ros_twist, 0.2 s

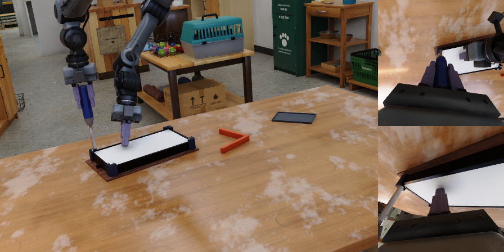R 395 -47 51, 16 51 -84, -96 -13 -27, 0. L 497 -50 200, -1 1 -100, -100 -4 1, 30. Base. Camera 303 1313 583, -9 -93 -35, -99 13 -10

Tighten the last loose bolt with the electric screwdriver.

right_twist: {linear: {x: 0.000, y: 0.000, z: 0.000}, angular: {x: 0.00, y: 0.00, z: 0.00}}
right_gripper: {position: 0.000}
left_twist: {linear: {x: 0.000, y: 0.000, z: 0.000}, angular: {x: 0.00, y: 0.00, z: 0.00}}
left_gripper: {position: 0.000}
cmd_vel: {linear: {x: 0.000, y: 0.000}, angular: {z: 0.00}}
